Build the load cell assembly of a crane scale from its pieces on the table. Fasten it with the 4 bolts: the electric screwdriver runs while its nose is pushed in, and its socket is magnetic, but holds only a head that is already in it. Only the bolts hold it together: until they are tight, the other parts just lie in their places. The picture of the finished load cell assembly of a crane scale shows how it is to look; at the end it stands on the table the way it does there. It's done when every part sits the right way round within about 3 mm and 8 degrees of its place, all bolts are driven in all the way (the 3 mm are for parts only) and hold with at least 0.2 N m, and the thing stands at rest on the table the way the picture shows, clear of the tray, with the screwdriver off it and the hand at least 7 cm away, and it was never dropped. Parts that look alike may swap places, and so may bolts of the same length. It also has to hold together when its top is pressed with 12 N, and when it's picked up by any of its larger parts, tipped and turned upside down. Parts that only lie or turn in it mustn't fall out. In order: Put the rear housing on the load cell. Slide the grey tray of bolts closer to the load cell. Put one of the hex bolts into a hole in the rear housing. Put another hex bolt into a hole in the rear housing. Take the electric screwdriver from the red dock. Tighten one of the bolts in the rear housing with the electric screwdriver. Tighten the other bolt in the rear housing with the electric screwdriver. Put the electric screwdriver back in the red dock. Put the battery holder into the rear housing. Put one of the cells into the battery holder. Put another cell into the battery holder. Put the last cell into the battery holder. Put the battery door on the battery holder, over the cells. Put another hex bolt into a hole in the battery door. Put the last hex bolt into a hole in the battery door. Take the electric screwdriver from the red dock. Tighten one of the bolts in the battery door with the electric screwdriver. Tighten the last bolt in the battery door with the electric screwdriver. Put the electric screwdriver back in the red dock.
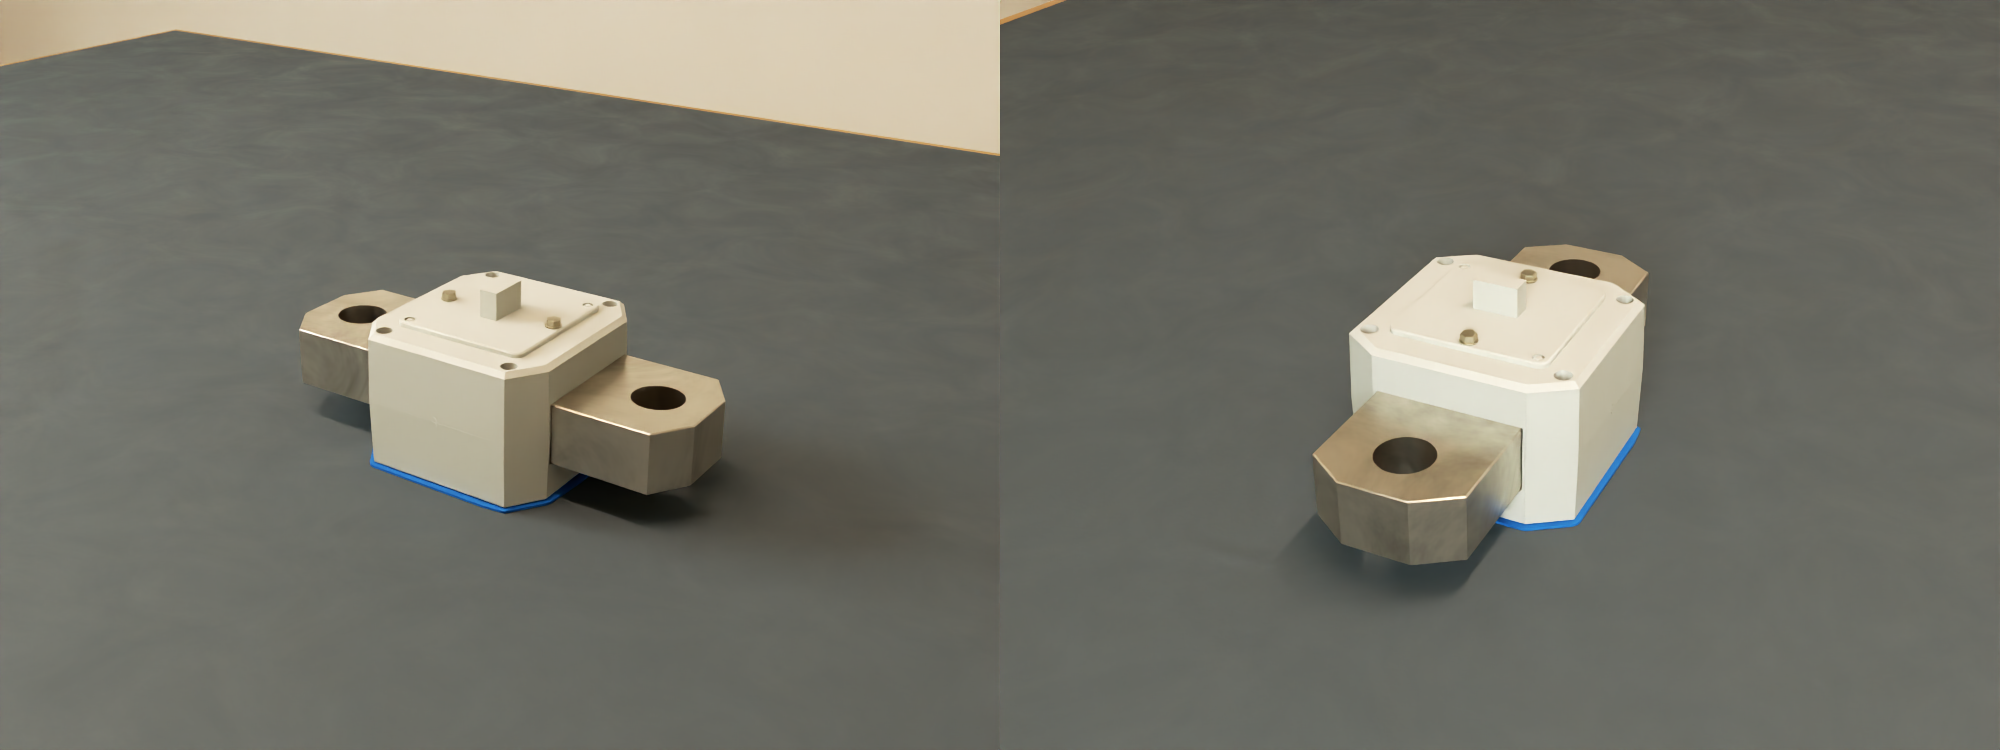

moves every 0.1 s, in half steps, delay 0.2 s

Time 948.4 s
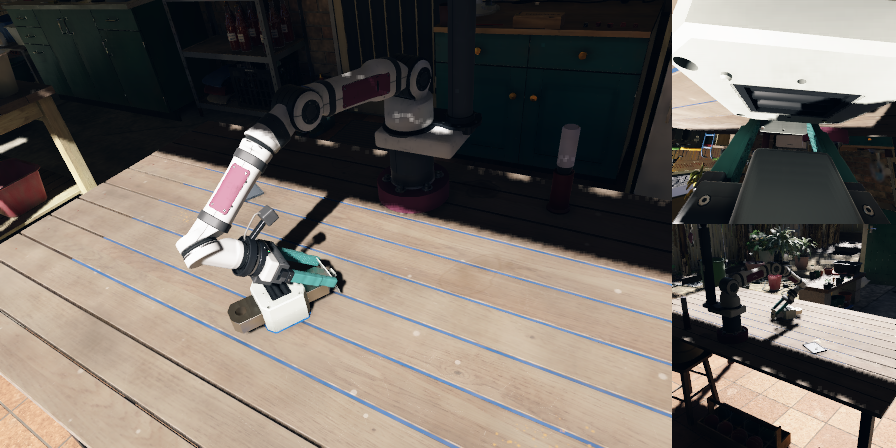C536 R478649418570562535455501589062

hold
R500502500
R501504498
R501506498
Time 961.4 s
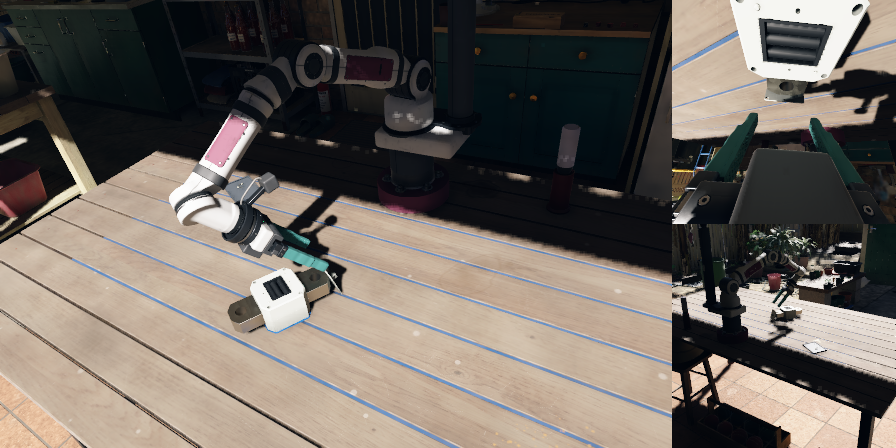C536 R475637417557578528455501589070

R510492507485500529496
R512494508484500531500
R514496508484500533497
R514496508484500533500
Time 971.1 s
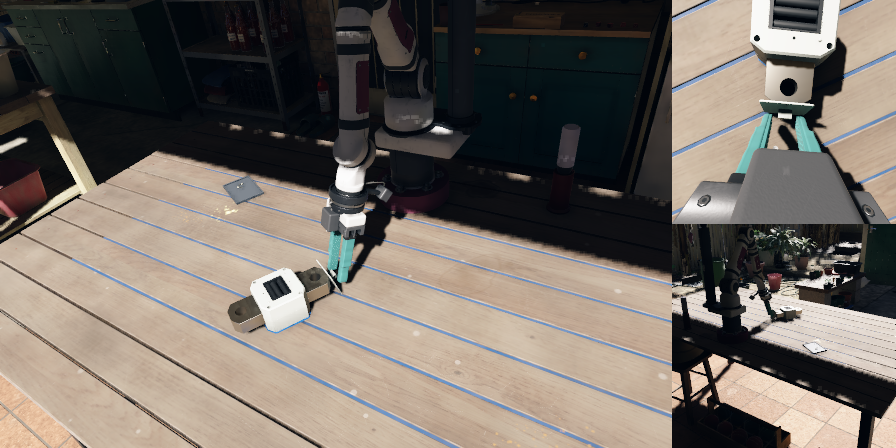C536 R482654420475596487454500589032

hold
R500500500500500500468
hold
hold
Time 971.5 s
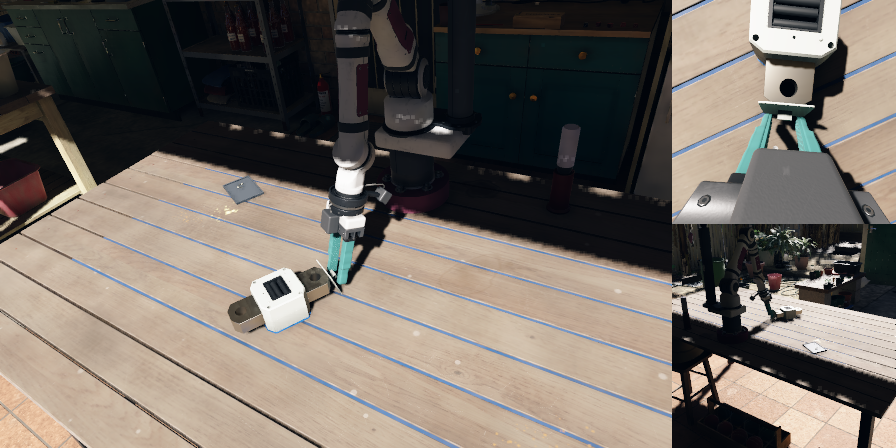C536 R482655420475596487454500589032

hold
hold
hold
R500494500
R501484498
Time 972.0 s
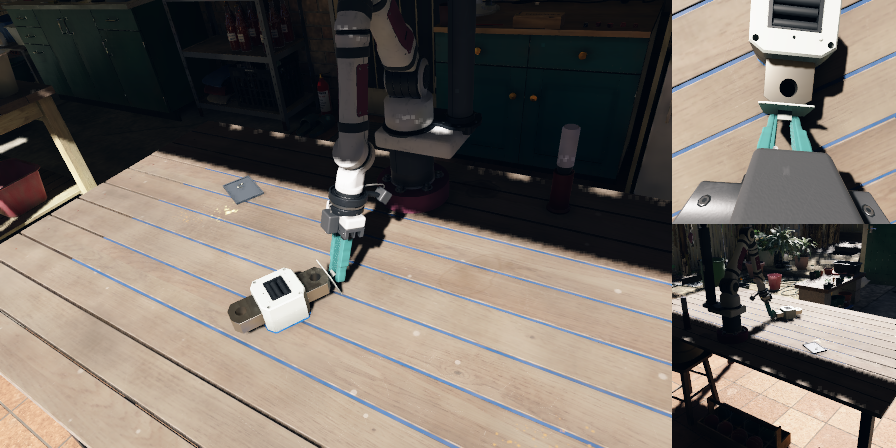C536 R482655420475596487454500589017

R501476498
R500472500
R499476502
hold
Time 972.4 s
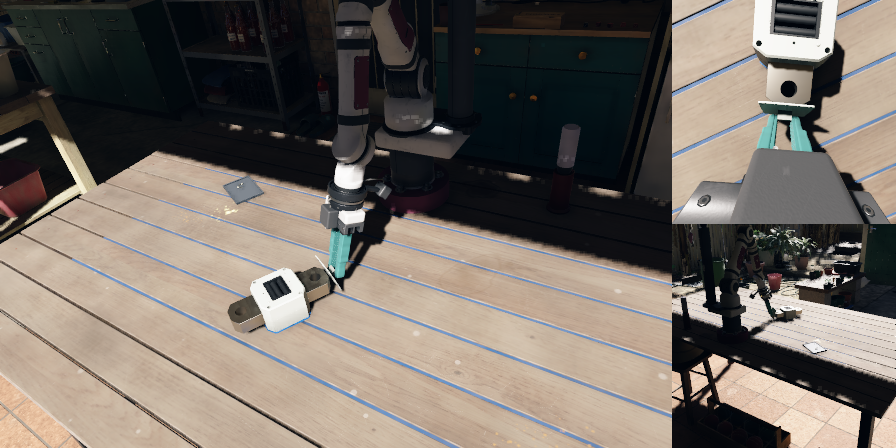C536 R482650420475596487454500589017

R498496499
hold
hold
R500500500
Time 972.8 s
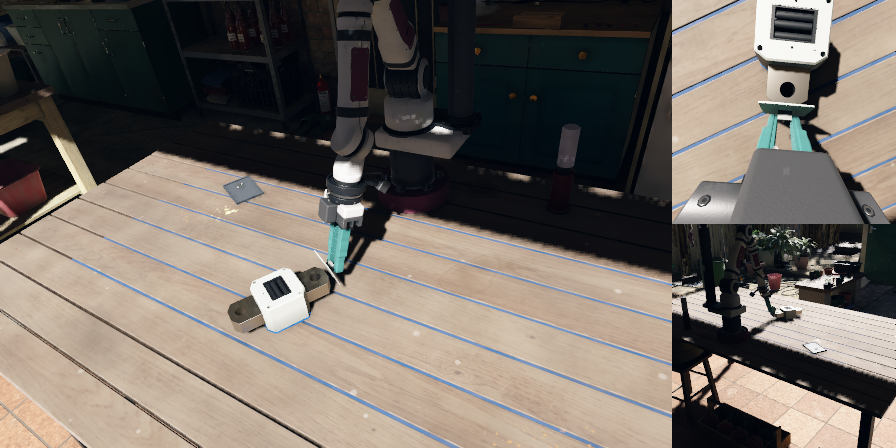C536 R482649420475596487454500589017

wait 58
R500496500
R499480502
R499464502501498498500
R500452500502494499500
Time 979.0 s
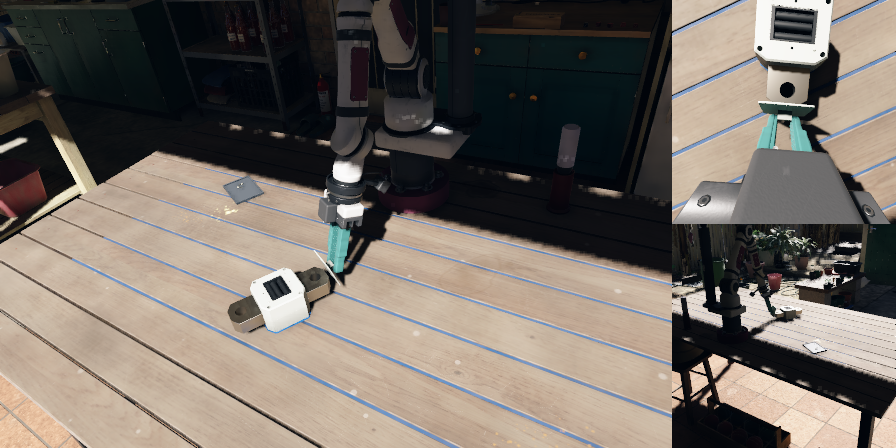C536 R482648420475596487454500589017

R501448498503490497500
R499452498504484493500
R497460497505476491500
R495474494507470490500
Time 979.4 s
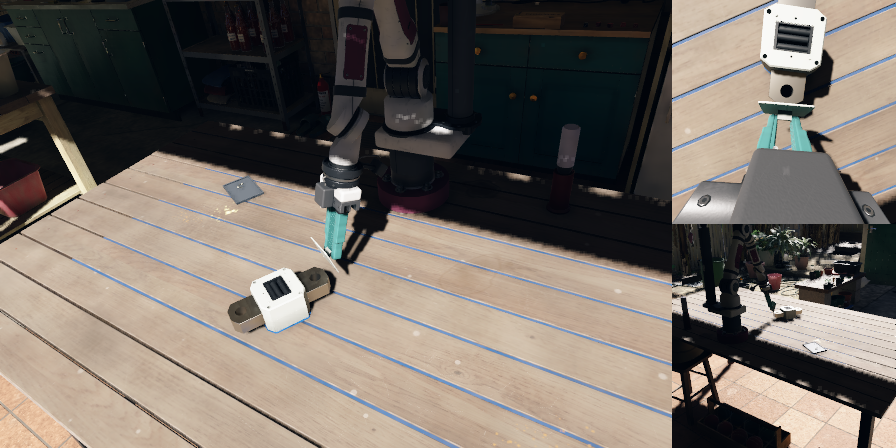C536 R482638420478597487449500586017

R495486494509466490500
R493492494509464490500
R493494496509464490500
R490496497511464491500
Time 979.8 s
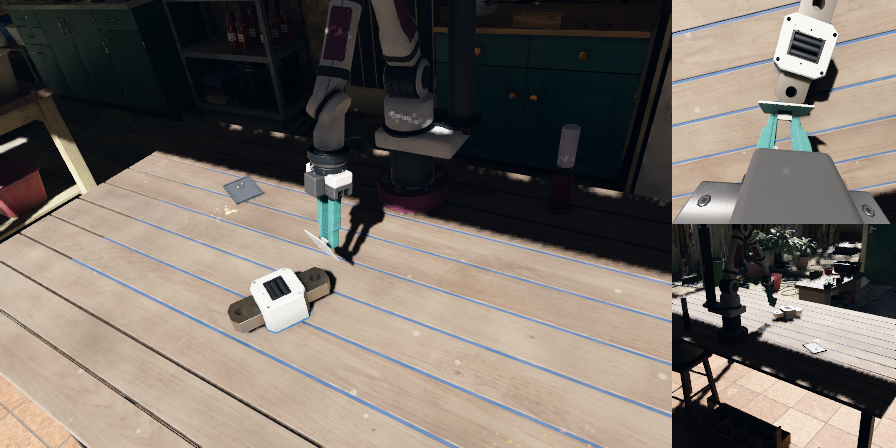C536 R481633419488599488432501573017

R490496497513464491500
R490496497512464493500
R492498498512464493500
R492498498512464495500
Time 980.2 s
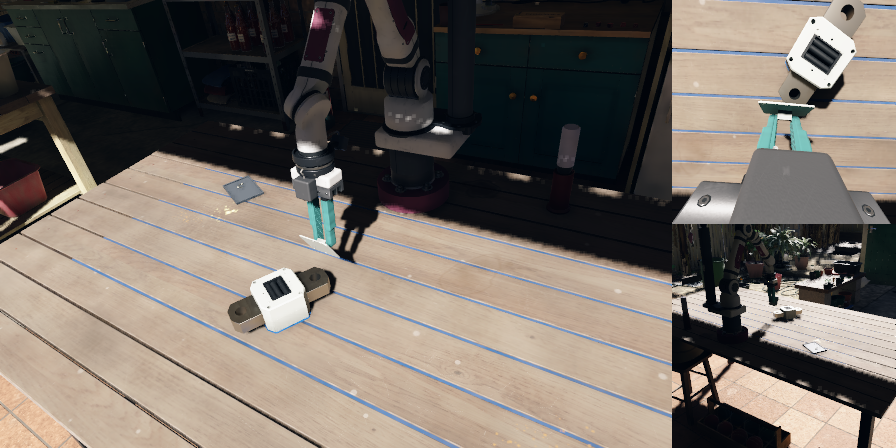C536 R479632418498600495415501553017

R492498500514464496500
R492498500514466496500
R492498500514466496500
R490498499513464498500
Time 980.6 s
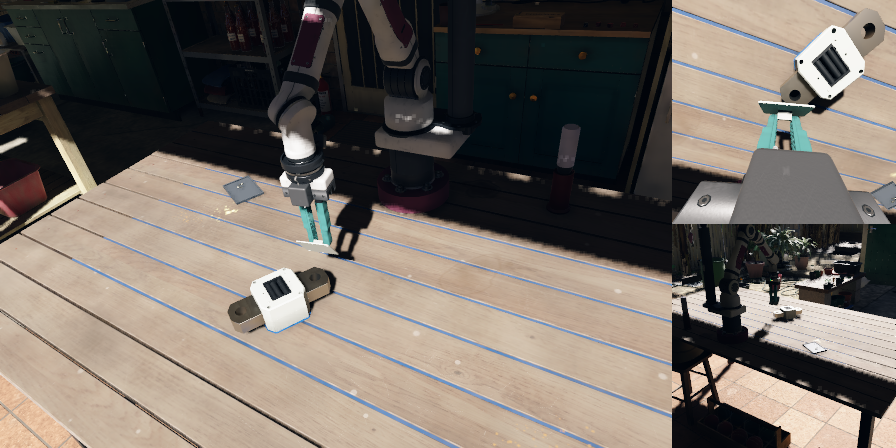C536 R478631418503600505405501530017

R488498498515464500500
R488498498515466500500
R487498500515466500500
R488498498514464502500
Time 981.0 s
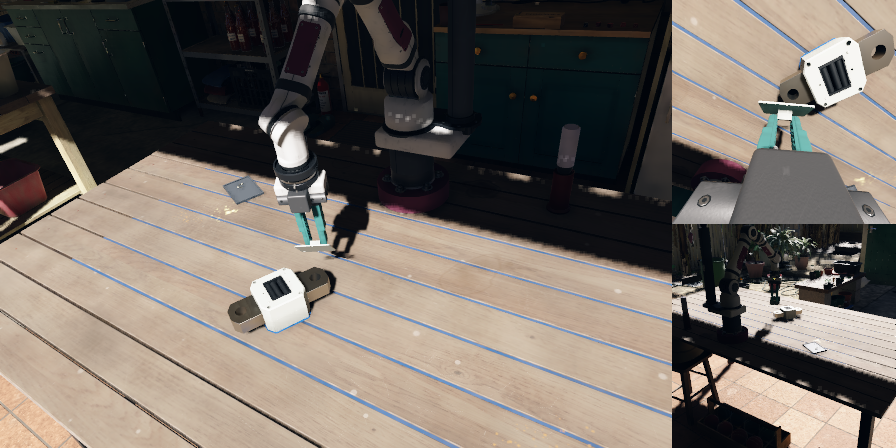C536 R475631418502599515400501504017

R488498498514464502500
R488500498513464504500
R488500498513466504500
R488500498513466506500
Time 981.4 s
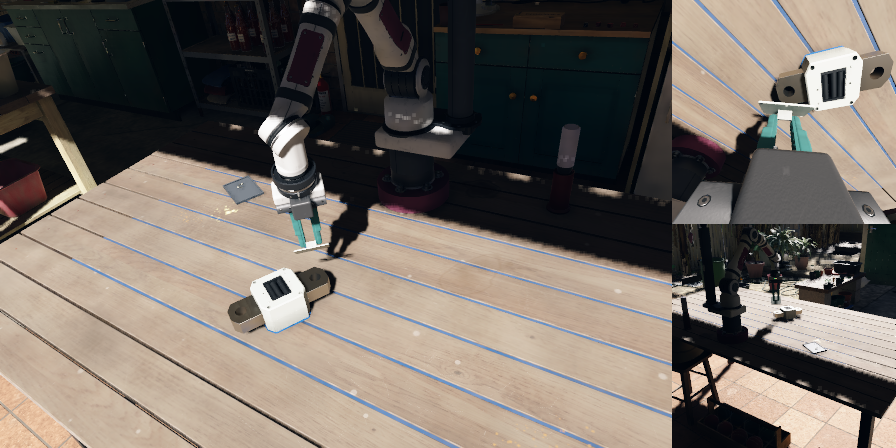C536 R473630418496597525402502479017

R486500498513464506500
R487500496513464506500
R485500495512466508500
R485500495512464510500
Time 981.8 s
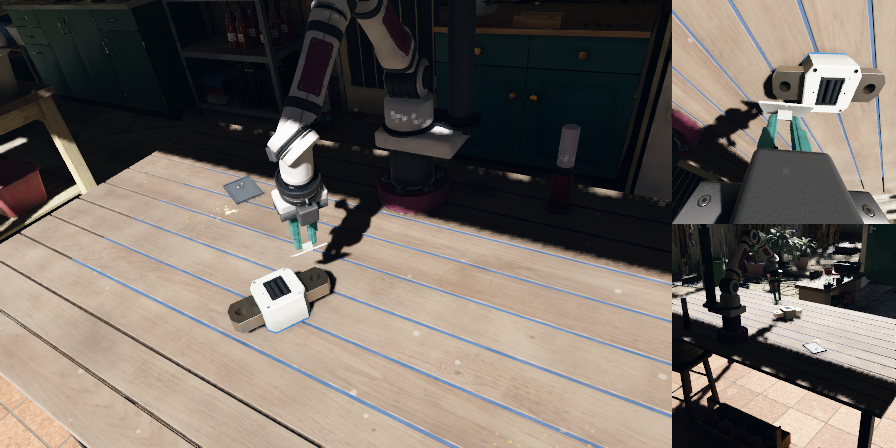C536 R470630418485594532411502455017

R482500497512464510500
R485500495512464510500
R485502495510466509500
R485502495509466511500
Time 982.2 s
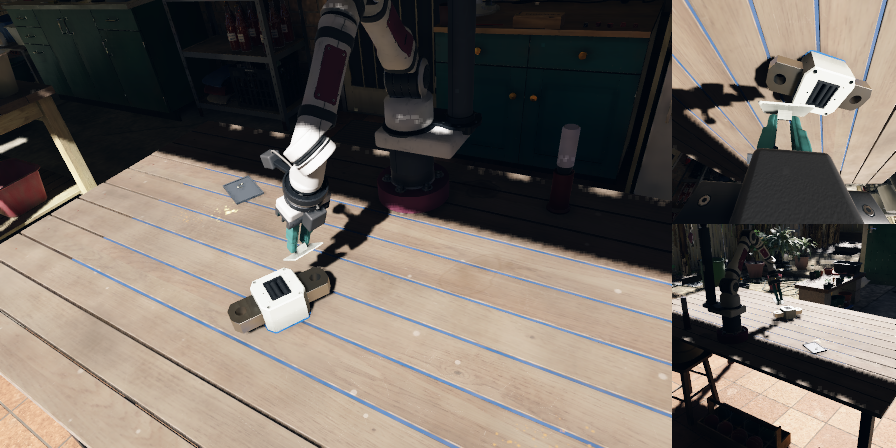C536 R466630417471589535425502433017

R485502495509464513500
R485502493509464513500
R486502492507464512500
R486502492507464512500
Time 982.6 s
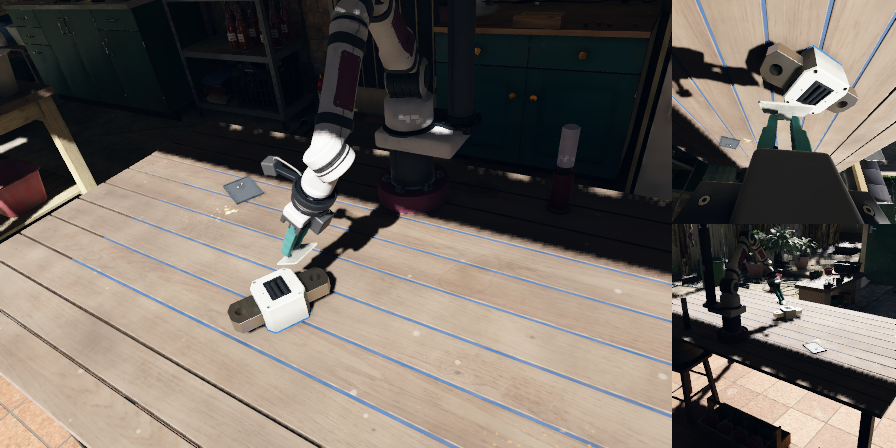C536 R463631416455584531445502417017

R486502492506464514500
R488504492504466514500
R488504490502466513500
R489504488502464513500
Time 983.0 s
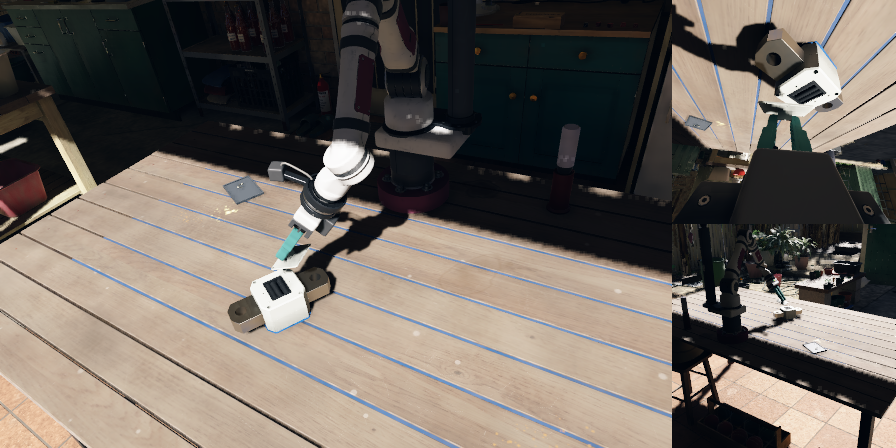C536 R460631414441577522468502405017

R487504488502464515500
R487506488502464515500
R487506488500466515500
R488504490500466515500
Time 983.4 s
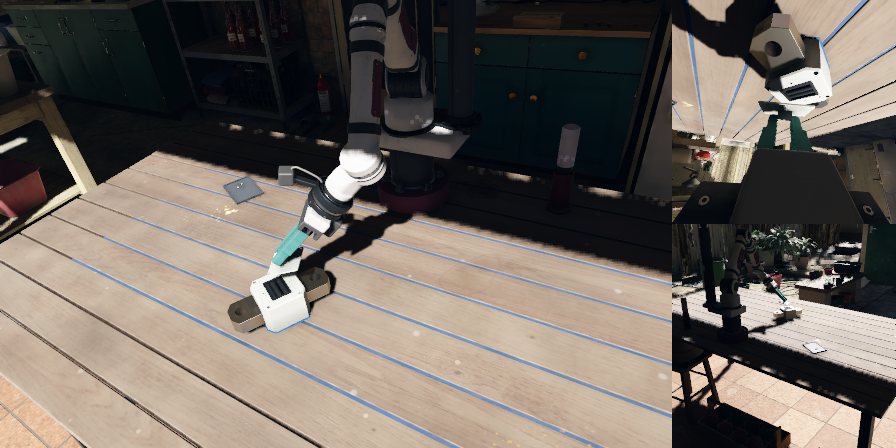C536 R457632412429571506493501400017

R488504490498468514500
R491504489498468512500
R493504489498470512500
R493506489497472511500
